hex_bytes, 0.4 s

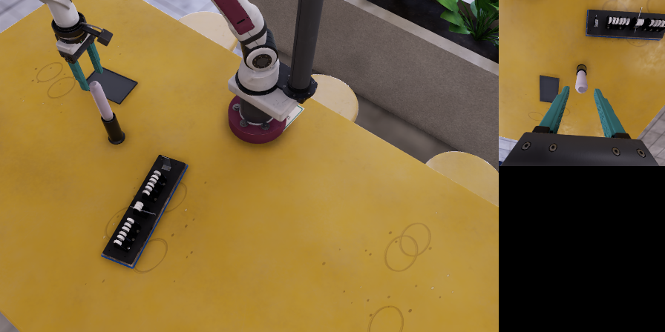R -377 856 769, 0 100 1, -40 0 -92, 48. Camera 1875, 0 85 52, 100 0 0

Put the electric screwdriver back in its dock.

done
